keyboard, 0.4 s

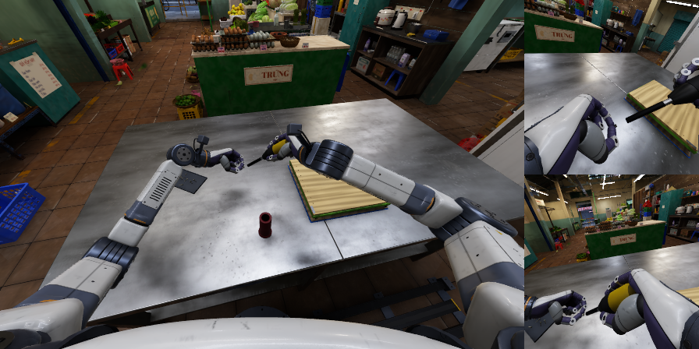R 31 370 428, -68 69 26, 23 -13 96, 27, tips 16 24 124, 24 66 125, 6 66 125, -10 43 56, -22 42 51. L -73 482 462, 75 62 -25, -27 -6 -96, 0, tips 18 -41 106, 19 -53 108, 7 -44 69, -10 -41 62, -21 -40 56. Base. Head 0 48. Camera 596, 0 74 67, 100 0 0

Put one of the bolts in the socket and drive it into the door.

R> x15 L> d3 r2 thumb 1 -2 -1 index 1 3 -1 middle 0 0 -3 ring 0 0 -1 little 0 0 -2
